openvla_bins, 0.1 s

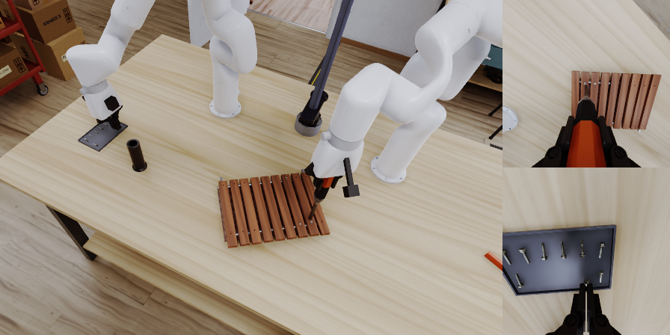R -486 -159 1164, 8 67 74, 52 -66 54, 2. L 187 30 815, -7 62 78, -97 13 -19, 31. Camera 887, 8 -62 -78

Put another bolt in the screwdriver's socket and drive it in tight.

135 125 126 122 121 115 0 116 117 131 128 130 131 0
